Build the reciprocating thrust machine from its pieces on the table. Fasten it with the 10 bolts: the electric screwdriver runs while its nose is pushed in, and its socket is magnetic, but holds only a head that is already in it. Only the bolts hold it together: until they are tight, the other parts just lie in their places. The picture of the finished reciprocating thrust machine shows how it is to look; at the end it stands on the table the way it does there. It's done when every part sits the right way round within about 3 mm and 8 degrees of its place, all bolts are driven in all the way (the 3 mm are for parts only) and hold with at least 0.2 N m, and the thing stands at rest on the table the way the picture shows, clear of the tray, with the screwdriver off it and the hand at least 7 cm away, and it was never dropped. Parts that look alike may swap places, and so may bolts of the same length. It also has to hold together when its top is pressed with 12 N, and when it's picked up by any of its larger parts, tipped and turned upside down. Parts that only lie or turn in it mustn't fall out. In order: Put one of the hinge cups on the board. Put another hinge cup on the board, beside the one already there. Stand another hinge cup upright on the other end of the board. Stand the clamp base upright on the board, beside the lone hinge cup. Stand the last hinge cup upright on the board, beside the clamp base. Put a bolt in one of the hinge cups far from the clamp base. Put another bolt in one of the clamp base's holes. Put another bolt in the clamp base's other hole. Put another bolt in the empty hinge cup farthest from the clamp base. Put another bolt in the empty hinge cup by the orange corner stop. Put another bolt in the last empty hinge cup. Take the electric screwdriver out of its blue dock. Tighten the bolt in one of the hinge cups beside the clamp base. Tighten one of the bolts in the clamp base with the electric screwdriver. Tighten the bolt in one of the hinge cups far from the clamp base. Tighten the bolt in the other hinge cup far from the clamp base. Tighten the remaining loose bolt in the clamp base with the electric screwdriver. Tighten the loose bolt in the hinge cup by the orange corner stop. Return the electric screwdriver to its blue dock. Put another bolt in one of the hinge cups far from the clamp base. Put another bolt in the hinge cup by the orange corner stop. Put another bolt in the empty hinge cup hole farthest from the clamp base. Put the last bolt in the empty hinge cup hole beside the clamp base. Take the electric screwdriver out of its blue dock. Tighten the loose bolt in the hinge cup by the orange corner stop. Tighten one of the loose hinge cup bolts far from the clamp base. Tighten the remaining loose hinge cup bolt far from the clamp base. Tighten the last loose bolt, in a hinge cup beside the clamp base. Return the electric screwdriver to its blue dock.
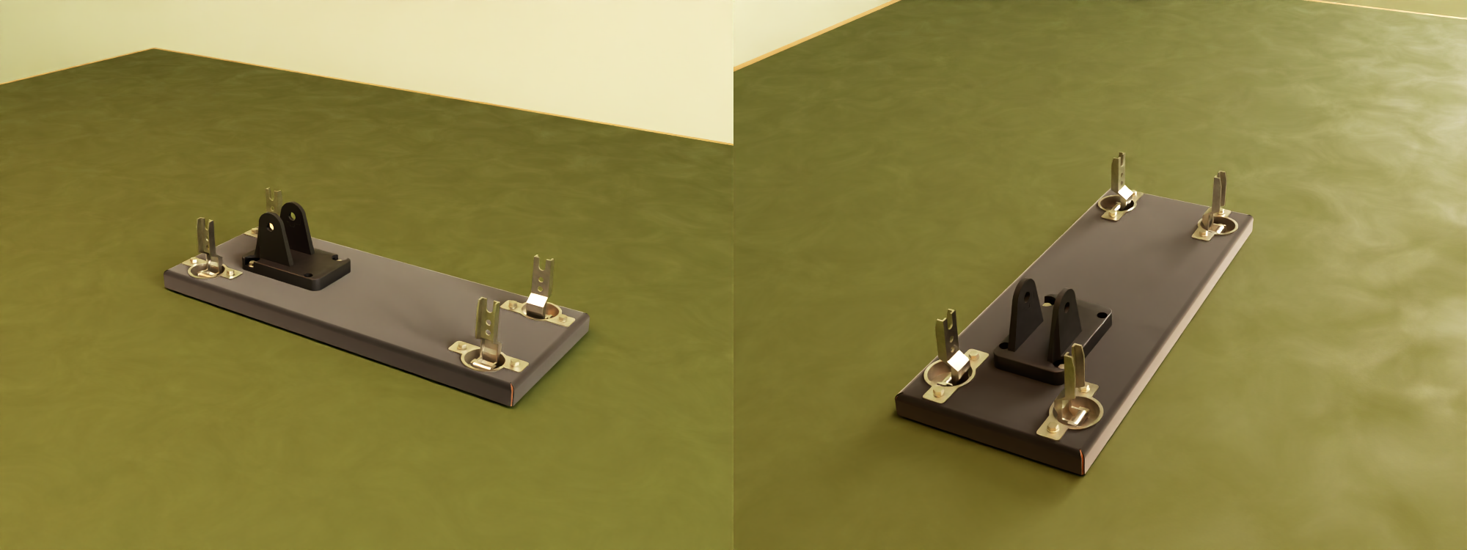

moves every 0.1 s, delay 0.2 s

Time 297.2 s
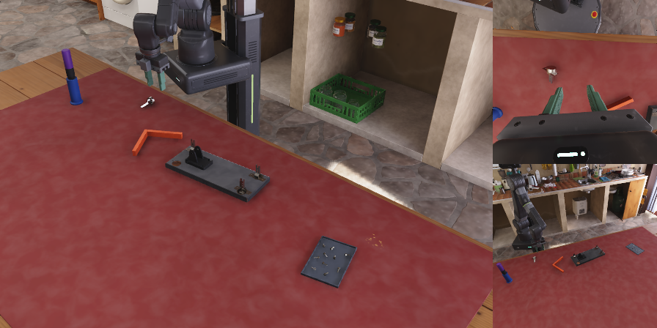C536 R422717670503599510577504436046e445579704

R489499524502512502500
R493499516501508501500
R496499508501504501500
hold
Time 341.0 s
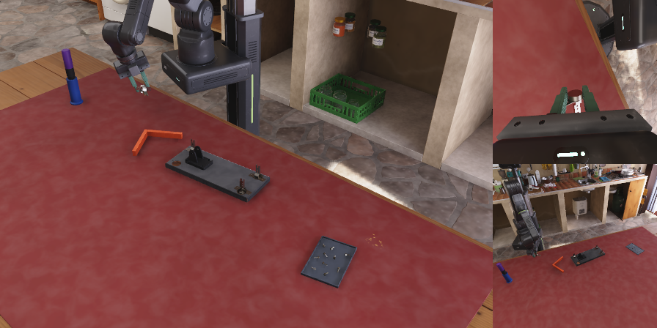C536 R411721671522596520588472538028e431586694

R498496499496472495500
R499496499496473494500
R499496499496473494500
R498496499495472494508
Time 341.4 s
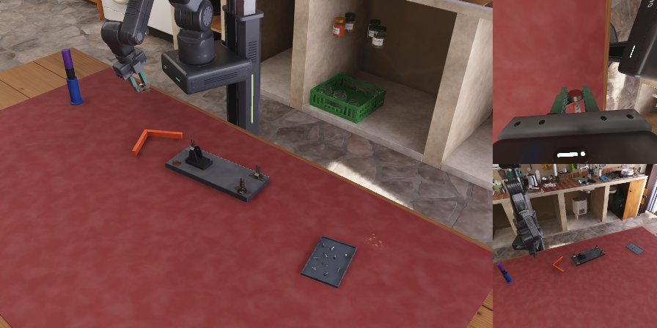C536 R410720670520595522561470573028e432586694

R497496499495472494500
R498496499496472493509
R498496499497473493500
R498496499496473493500
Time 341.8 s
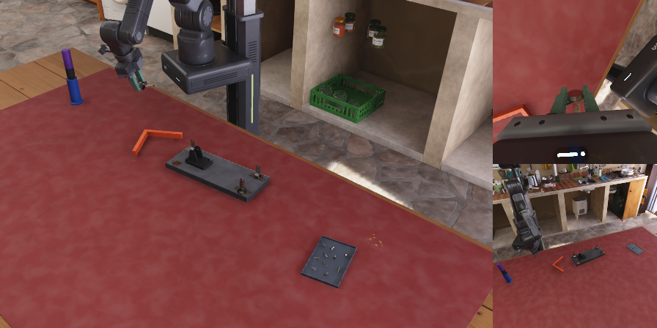C536 R409718669520595525516472595029e432586694

R499497499496476494500
R499497499497480495490
R499498499498485496500
R499498500499490498500
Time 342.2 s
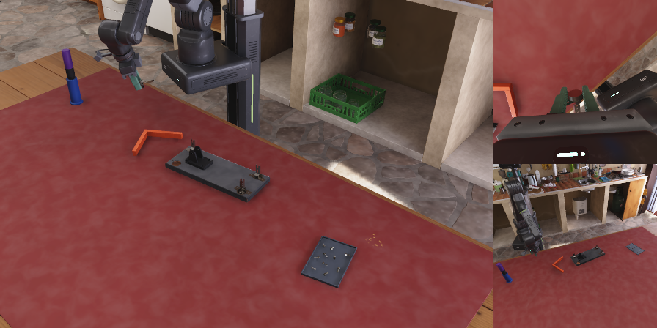C536 R408717668519594527479477595029e432586693

R499499501499494499500
R500499501
R500499501500500500514
hold
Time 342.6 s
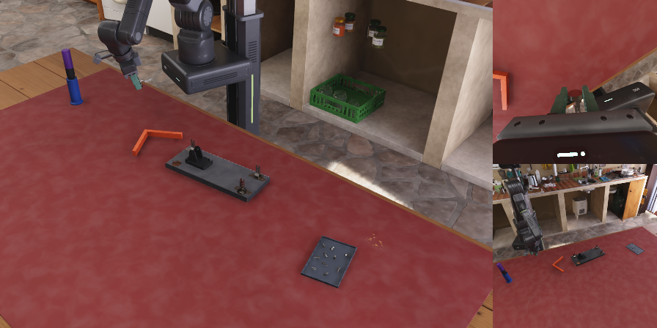C536 R407716668518594528469479593028e432586693

R501500501
hold
R500499501500500500486
R500499501
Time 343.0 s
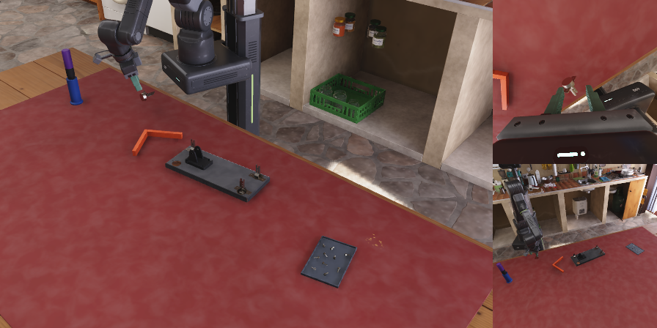C536 R408716668518594528469479593042e432586693

hold
hold
hold
hold
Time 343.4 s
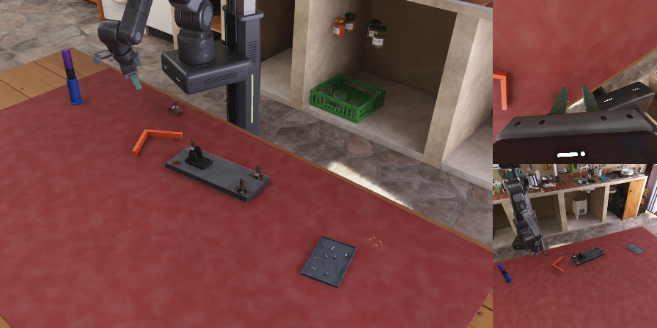C536 R407716668518594528469479593028e432586693

hold
hold
hold
hold
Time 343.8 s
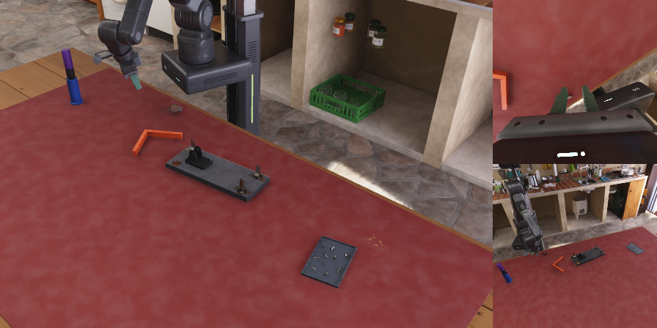C536 R407716668518594528469479593028e432586693

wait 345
B499502500
B498507500
B495514500
B493521500
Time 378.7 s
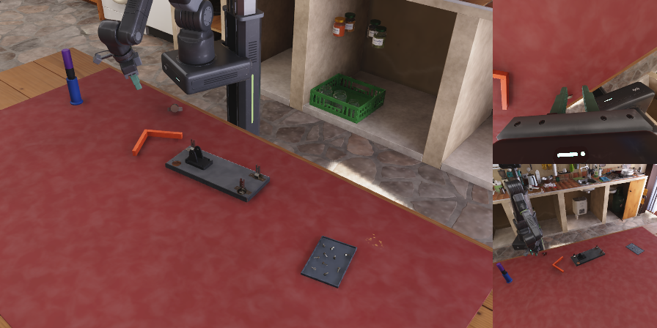C536 R408716667518594528469479593028e433586692

B491527500
B490532500
B488537500
B486542500
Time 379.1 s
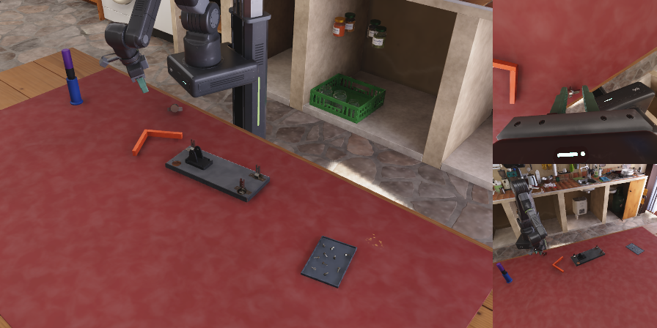C536 R417716659518594528469479593028e442586684

B484547500
B483552500
B481556500
B480559500
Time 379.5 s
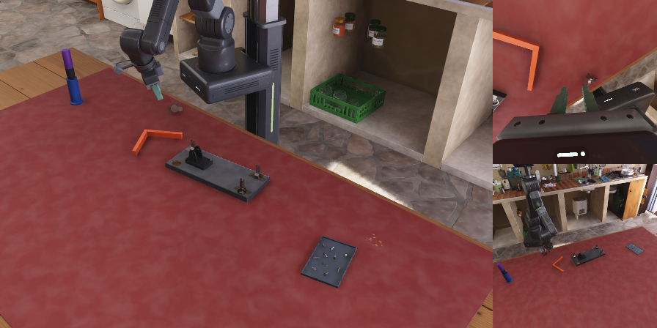C536 R433716644518594528469479593028e458586670

B479561500
B479564500
B478566500
B478567500
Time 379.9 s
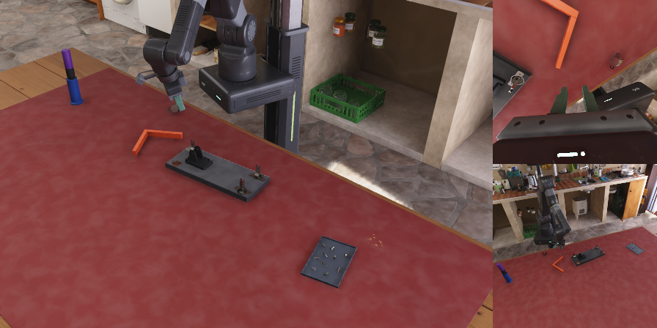C536 R452716628518594528469479593028e474586656

B477567500
B477568500
B478567500
B478566500
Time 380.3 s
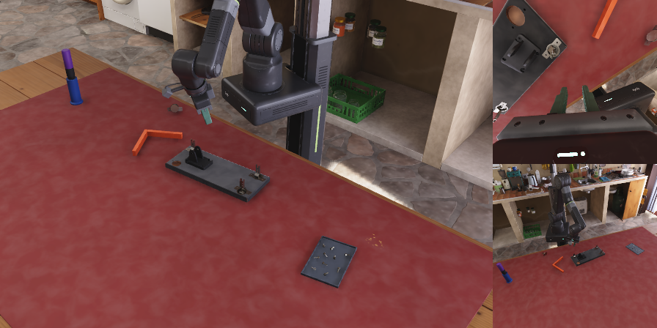C536 R475716607518594528469479593028e497586635

B479564500
B479562500
B480560500
B481556500
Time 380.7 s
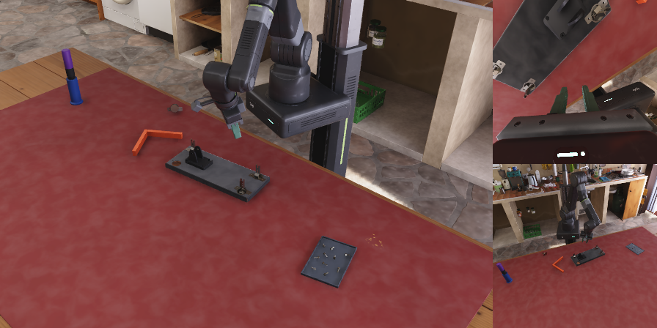C536 R498716586518594528469478592028e520586614

B483552500
B484548500
B486543500
B487538500
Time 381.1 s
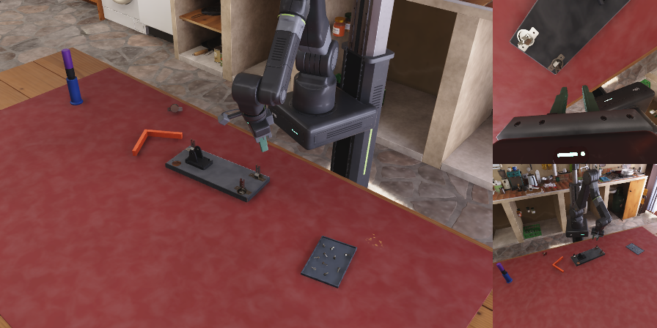C536 R517716569518594528469479593028e539586596

B489533500
B491527500
B493521500
B495515500
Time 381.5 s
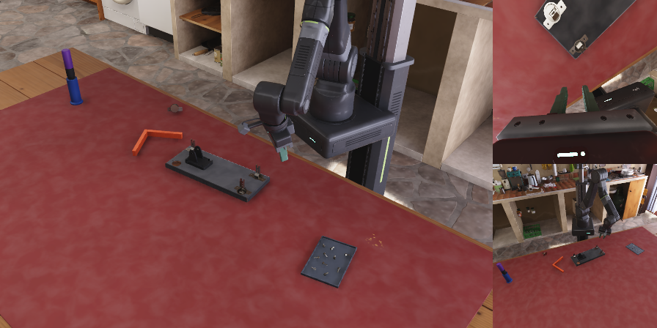C536 R530716557518594528469478592028e553586584

B497509500
hold
hold
hold
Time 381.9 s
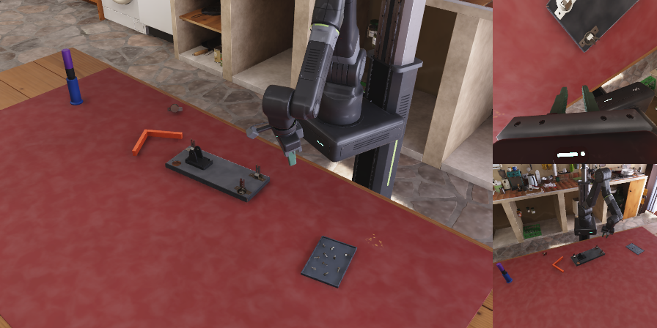C536 R534716553518594528469478592028e559586579

hold
hold
hold
hold
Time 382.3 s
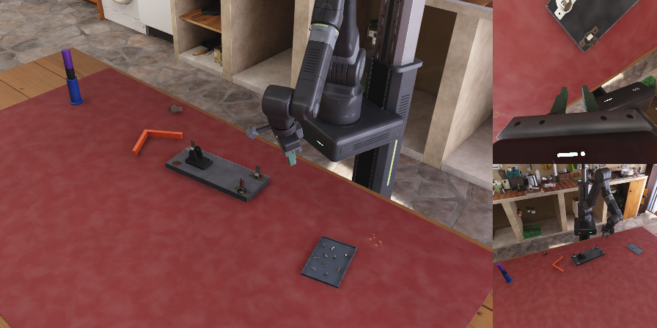C536 R534716553518594528469479593028e559586579

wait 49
R498499504500501500500
R495500508499503501500
R488500515499506502500
R481499523499508503500
R476500531498511504500
